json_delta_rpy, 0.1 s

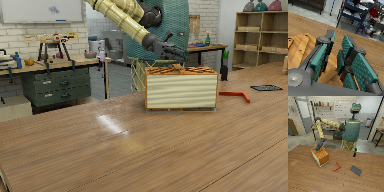R 734 -473 238, 98 6 -19, 7 -100 3, 16. Base. Camera 1551 -1231 387, -79 54 -29, 56 83 -1

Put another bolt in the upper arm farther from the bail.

{"arm": {"position": {"x": 0.4, "y": 19.3, "z": -0.3}, "rotation": {"roll": -0.4, "pitch": 3.0, "yaw": 5.0}, "grip": 0.16}}
